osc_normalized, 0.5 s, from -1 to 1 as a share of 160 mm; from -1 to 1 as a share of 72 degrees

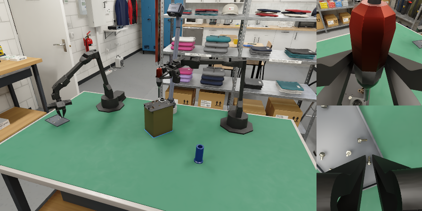R 346 -680 791, 0 0 -100, -76 65 0, 8. L 215 -23 1098, 78 -54 -32, -57 -82 1, 33. Camera 1341 318 1507, -85 -26 -45, -29 96 0

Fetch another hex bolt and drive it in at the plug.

[0.000, 0.000, 0.000, 0.000, 0.000, 0.000, 0.76, 0.005, 0.009, -0.042, -0.001, 0.001, -0.002, 0.31]
